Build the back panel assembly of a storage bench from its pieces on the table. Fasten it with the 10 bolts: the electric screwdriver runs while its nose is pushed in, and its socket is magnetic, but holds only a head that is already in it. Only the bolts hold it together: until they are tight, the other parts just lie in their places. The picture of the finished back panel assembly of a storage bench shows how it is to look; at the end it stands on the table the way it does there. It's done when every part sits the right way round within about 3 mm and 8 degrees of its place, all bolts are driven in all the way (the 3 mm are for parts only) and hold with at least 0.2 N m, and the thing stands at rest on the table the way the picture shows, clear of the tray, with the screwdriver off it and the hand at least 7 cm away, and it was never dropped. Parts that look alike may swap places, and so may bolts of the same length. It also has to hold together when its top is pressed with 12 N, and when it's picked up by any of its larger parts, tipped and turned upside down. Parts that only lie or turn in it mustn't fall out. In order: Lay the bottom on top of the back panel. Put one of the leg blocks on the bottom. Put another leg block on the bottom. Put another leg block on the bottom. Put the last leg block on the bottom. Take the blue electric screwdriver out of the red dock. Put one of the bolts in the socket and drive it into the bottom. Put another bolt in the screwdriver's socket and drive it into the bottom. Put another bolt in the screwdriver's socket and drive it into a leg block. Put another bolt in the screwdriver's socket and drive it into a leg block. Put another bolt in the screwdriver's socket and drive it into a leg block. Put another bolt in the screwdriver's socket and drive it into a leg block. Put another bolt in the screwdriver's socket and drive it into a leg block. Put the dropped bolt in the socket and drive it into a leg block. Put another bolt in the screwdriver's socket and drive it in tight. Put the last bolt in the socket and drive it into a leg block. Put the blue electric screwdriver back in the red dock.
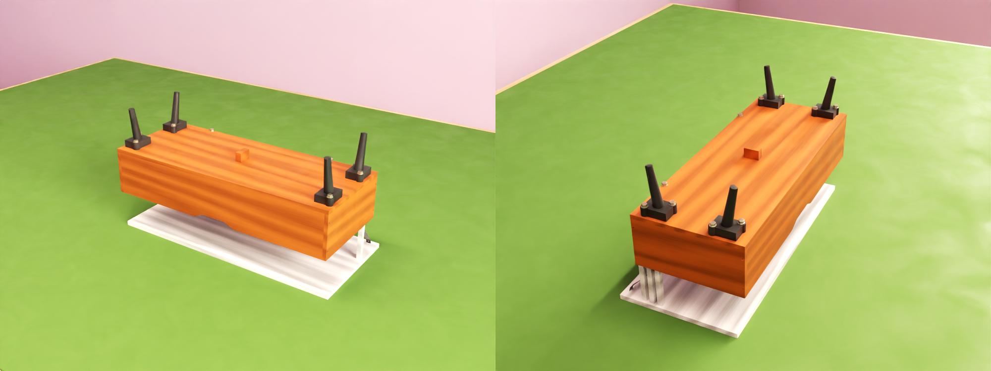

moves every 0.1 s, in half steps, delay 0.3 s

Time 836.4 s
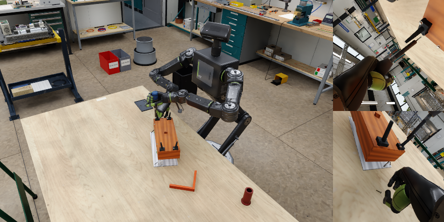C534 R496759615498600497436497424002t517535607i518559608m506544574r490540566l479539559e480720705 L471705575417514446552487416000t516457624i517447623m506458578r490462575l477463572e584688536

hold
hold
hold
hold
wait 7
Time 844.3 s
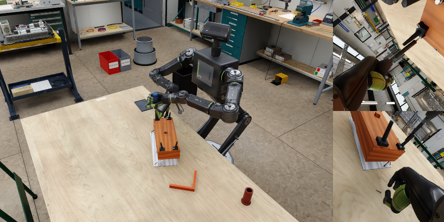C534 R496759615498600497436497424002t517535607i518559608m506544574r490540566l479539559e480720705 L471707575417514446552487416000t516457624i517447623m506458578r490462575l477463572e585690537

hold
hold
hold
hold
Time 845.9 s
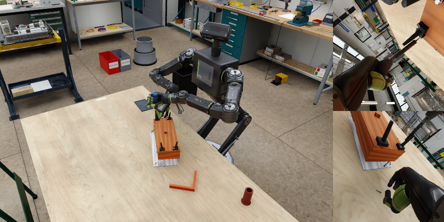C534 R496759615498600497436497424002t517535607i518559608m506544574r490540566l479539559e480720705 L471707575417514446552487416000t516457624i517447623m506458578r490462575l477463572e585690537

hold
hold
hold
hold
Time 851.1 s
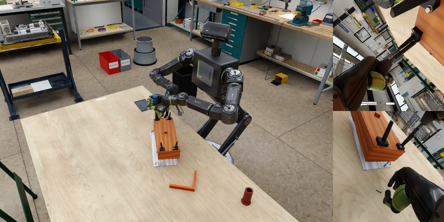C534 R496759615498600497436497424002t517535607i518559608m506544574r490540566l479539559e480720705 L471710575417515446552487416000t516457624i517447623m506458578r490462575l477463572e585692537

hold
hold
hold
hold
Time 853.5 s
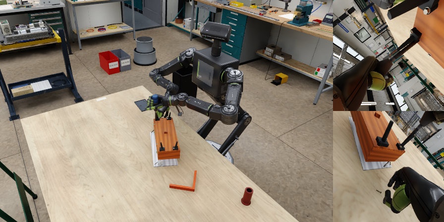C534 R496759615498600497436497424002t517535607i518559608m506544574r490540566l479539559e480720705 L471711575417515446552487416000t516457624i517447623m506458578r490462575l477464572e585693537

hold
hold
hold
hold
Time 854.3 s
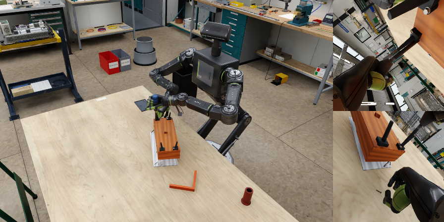C534 R496759615498600497436497424002t517535607i518559608m506544574r490540566l479539559e480720705 L471711575417515447552487416000t516457624i517447623m506458578r490462574l477464572e585693537

hold
hold
hold
hold
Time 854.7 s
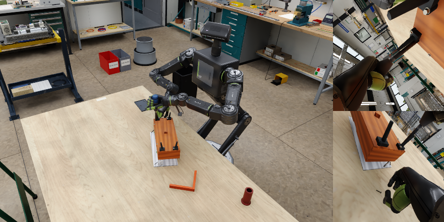C534 R496759615498600497436497424002t517535607i518559608m506544574r490540566l479539559e480720705 L471711575417515447552487416000t516457624i517447623m506458578r490462574l477464572e585693537

hold
hold
hold
hold
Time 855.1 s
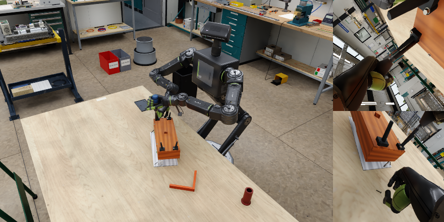C534 R496759615498600497436497424002t517535607i518559608m506544574r490540566l479539559e480720705 L471711575417515446552487416000t516457624i517447623m506458578r490462574l477464572e585693537

hold
hold
hold
hold
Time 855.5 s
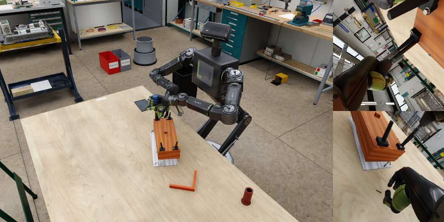C534 R496759615498600497436497424002t517535607i518559608m506544574r490540566l479539559e480720705 L471711575417515446552487416000t516457624i517447623m506458578r490462574l477464572e585693537

hold
hold
hold
hold
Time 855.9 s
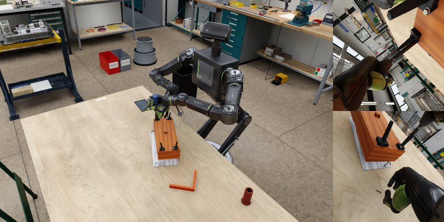C534 R496759615498600497436497424002t517535607i518559608m506544574r490540566l479539559e480720705 L471711575417515446552487416000t516457624i517447623m506458578r490462574l477464572e585693537

hold
hold
hold
hold
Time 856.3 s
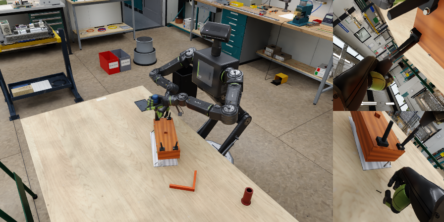C534 R496759615498600497436497424002t517535607i518559608m506544574r490540566l479539559e480720705 L471711575417515446552487416000t516457624i517447623m506458578r490462574l477464572e585693537

hold
hold
hold
hold
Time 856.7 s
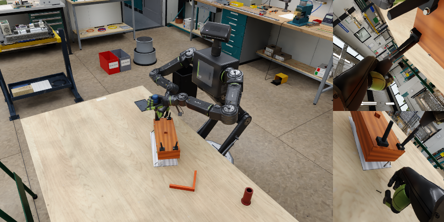C534 R496759615498600497436497424002t517535607i518559608m506544574r490540566l479539559e480720705 L471711575417515446552487416000t516457624i517447623m506458578r490462574l477464572e585693537

hold
hold
hold
hold
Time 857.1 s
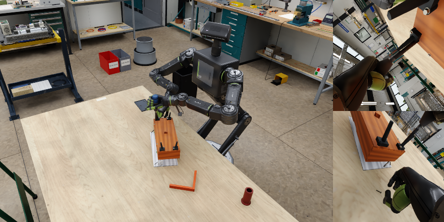C534 R496759615498600497436497424002t517535607i518559608m506544574r490540566l479539559e480720705 L471711575417515446552487416000t516457624i517447623m506458578r490462574l477464572e585693537

hold
hold
hold
hold
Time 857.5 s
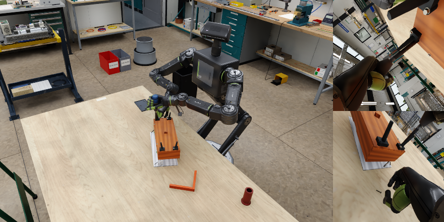C534 R496759615498600497436497424002t517535607i518559608m506544574r490540566l479539559e480720705 L471711575417515446552487416000t516457624i517447623m506458578r490462574l477464572e585693537

hold
hold
hold
hold
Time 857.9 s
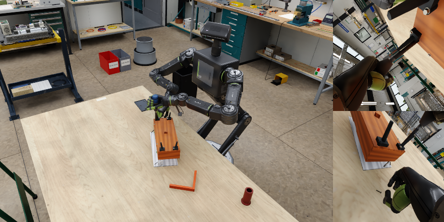C534 R496759615498600497436497424002t517535607i518559608m506544574r490540566l479539559e480720705 L471711575417515446552487416000t516457624i517447623m506458578r490462574l477464572e585693537

hold
hold
hold
hold
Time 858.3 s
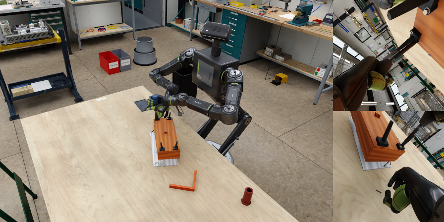C534 R496759615498600497436497424002t517535607i518559608m506544574r490540566l479539559e480720705 L471711575417515446552487416000t516457624i517447623m506458578r490462574l477464572e585693537

hold
hold
hold
hold
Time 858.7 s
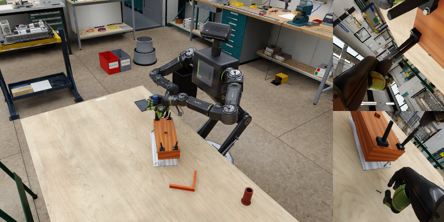C534 R496759615498600497436497424002t517535607i518559608m506544574r490540566l479539559e480720705 L471711575417515446552487416000t516457624i517447623m506458578r490462574l477464572e585693537

hold
hold
hold
hold
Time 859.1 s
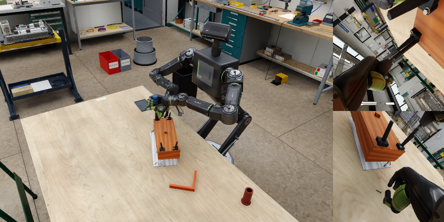C534 R496759615498600497436497424002t517535607i518559608m506544574r490540566l479539559e480720705 L471711575417515446552487416000t516457624i517447623m506458578r490462574l477464572e585693537

hold
hold
hold
hold
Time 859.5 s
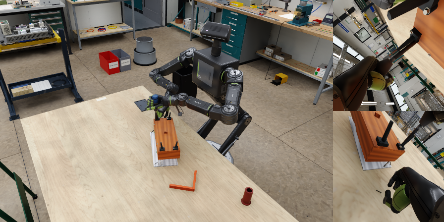C534 R496759615498600497436497424002t517535607i518559608m506544574r490540566l479539559e480720705 L471711575417515446552487416000t516457624i517447623m506458578r490462574l477464572e585693537

hold
hold
hold
hold
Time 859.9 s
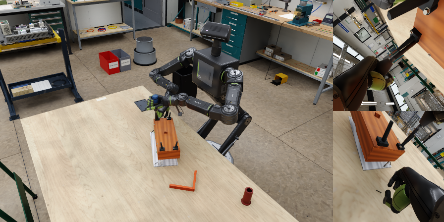C534 R496759615498600497436497424002t517535607i518559608m506544574r490540566l479539559e480720705 L471711575417515446552487416000t516457624i517447623m506458578r490462574l477464572e585693537

hold
hold
Lt503486494
hold
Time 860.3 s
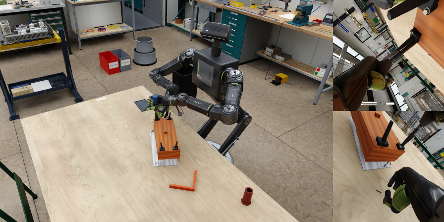C534 R496759615498600497436497424002t517535607i518559608m506544574r490540566l479539559e480720705 L471711575417515446552487416000t516457624i517447623m506458578r490462574l477464572e585693537

hold
Lt502486495
hold
hold
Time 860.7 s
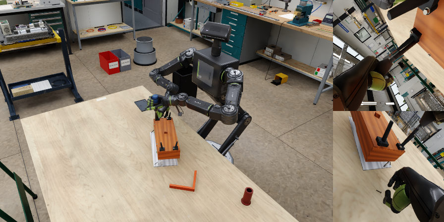C534 R496759615498600497436497424002t517535607i518559608m506544574r490540566l479539559e480720705 L471711575417515446552487416000t516457624i517447623m506458578r490462574l477464572e585693537

hold
hold
hold
hold
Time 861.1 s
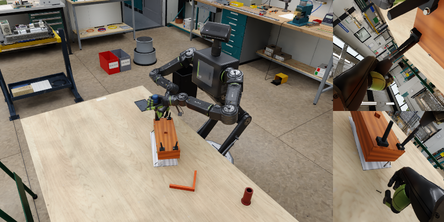C534 R496759615498600497436497424002t517535607i518559608m506544574r490540566l479539559e480720705 L471711575417515446552487416000t516457624i517447623m506458578r490462574l477464572e585693537

hold
hold
hold
hold
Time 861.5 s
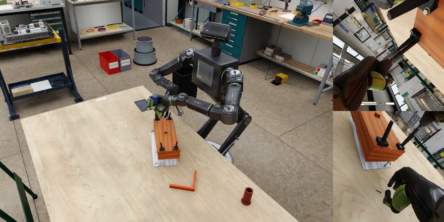C534 R496759615498600497436497424002t517535607i518559608m506544574r490540566l479539559e480720705 L471711575417515446552487416000t516457624i517447623m506458578r490462574l477464572e585693537

hold
hold
hold
hold
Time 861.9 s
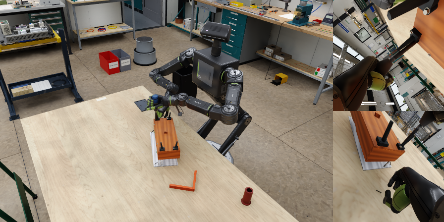C534 R496759615498600497436497424002t517535607i518559608m506544574r490540566l479539559e480720705 L471711575417515446552487416000t516457624i517447623m506458578r490462574l477464572e585693537

hold
hold
hold
hold
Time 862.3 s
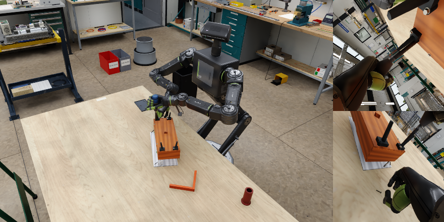C534 R496759615498600497436497424002t517535607i518559608m506544574r490540566l479539559e480720705 L471711575417515446552487416000t516457624i517447623m506458578r490462574l477464572e585693537

hold
hold
hold
hold
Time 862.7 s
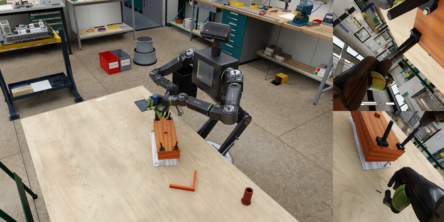C534 R496759615498600497436497424002t517535607i518559608m506544574r490540566l479539559e480720705 L471711575417515446552487416000t516457624i517447623m506458578r490462574l477464572e585693537

hold
hold
hold
hold
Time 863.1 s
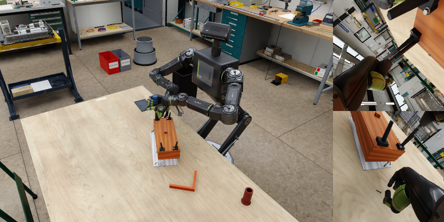C534 R496759615498600497436497424002t517535607i518559608m506544574r490540566l479539559e480720705 L471711575417515446552487416000t516457624i517447623m506458578r490462574l477464572e585693537

hold
hold
hold
R501500502
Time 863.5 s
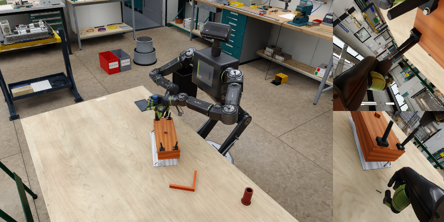C534 R496759615498600497436497424002t517535607i518559608m506544574r490540566l479539559e480720705 L471711575417515446552487416000t516457624i517447623m506458578r490462574l477464572e585693537

R504510500 L504504502
R508524498500504500500 L504500502
R511532495500506500500 L502498503
R511536495501506502500e510516489 L502498503
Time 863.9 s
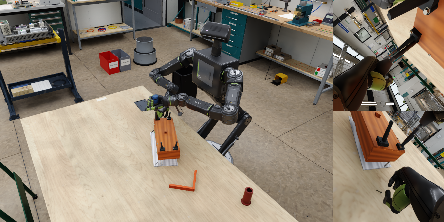C534 R496760615498600497436497424002t517535607i518559608m506544574r490540566l479539559e481721705 L471711575417515446552487416000t516457624i517447623m506458578r490462574l477464572e585693537

R508532498501504502500 L502498499503498501500
R504524500500502500500 L503498493507498500500
R504514500 L504500488514498501500
R503504501 L504504484522498501500
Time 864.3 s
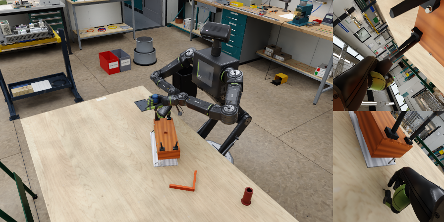C534 R498768614497600498433497426002t517535607i518559608m506544574r490540566l479539559e483724703 L471710575417516446553488416000t516457624i517447623m506458578r490462574l477464572e585693537

L504506479526498501500
L504508479529496501500
L504510479529496501500
L505512481528496500500
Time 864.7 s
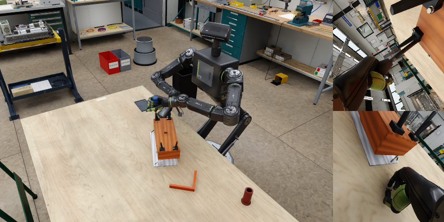C534 R498770613498600498432497426002t517535607i518559608m506544574r490540566l479539559e484725703 L472712572418521447554499416000t516457624i517447623m506458578r490462574l477464572e587695537

L502510485525498499500
L503508489522498501500
L503504493514498501500
L502500499507498500500
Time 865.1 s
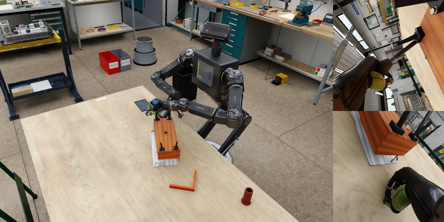C534 R498770613498600498432497426002t517535607i518559608m506544574r490540566l479539559e484725703 L472715566419532450556516419000t516457624i517447623m506458578r490462575l477464572e591698537

L501494502
L501490502502500499500
L501488502
L503488501
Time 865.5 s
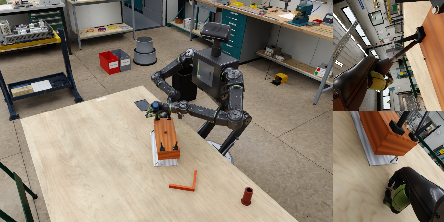C534 R498770613498600498432497426002t517535607i518559608m506544574r490540566l479539559e484725703 L472716564420536452557523421000t516457624i517447623m506458578r490462574l477464572e593701537

hold
hold
hold
hold
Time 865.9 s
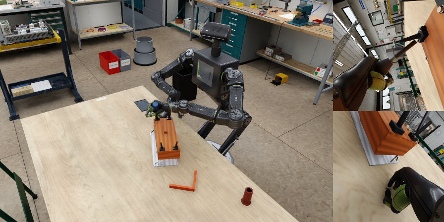C534 R498770613498600498432497426002t517535607i518559608m506544574r490540566l479539559e484725703 L473715564420536453557524421000t516457624i517447623m506458578r490462574l477464572e594700537

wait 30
R501500502
R501502502
hold
R501500502
R501502502
hold
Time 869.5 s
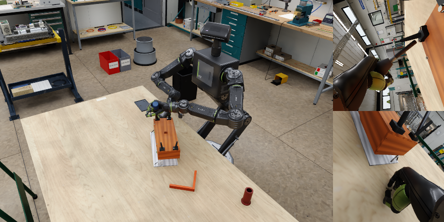C534 R498770613498600498432497426002t517535607i518559608m506544574r490540566l479539559e484725703 L473715564420536453557524421000t516457624i517447623m506458578r490462574l477464572e594699537

hold
R501500502
hold
Rt501500500
hold
Rt500505500i500495500
hold
Rt500504500i501495500
Ri501495500
R502502503t500502500
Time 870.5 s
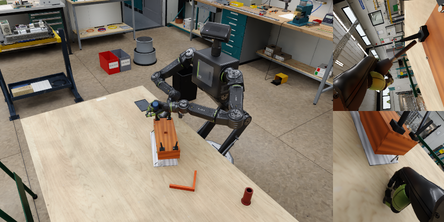C534 R498770613498600498432497426000t518537606i518557608m506544574r490540566l479539559e484726703 L472715564420536453557524421000t516457624i517447623m506458578r490462574l477464572e594699537

Rt500503500
Rt500500499i500499499
R502502503t500502498i500497498m500500498r500500498l500500498
Rm500500497r500500497
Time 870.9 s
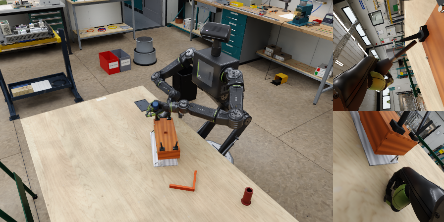C534 R498770613497600498432497426000t517540607i519553608m506544574r490540566l479539559e484726703 L473715564420536453557524421000t516457624i517447623m506458578r490462574l477464572e594699537

Rt501504498i501496498m500500497l501500497
Rm500500497r500500497
Rm500500497r500500497l501501498e587594520
Rm500500497l500500498
